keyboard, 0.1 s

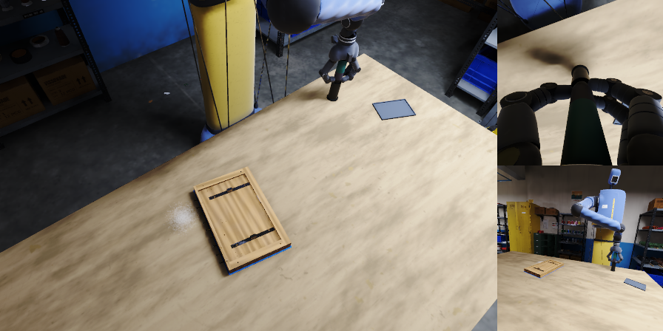R 359 862 1068, 2 100 1, 95 -2 30, 21, tips 0 -22 157, 15 21 158, -15 22 158. Base. Camera 954, 0 80 60, 100 -1 0

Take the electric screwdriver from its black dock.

> r1 x15
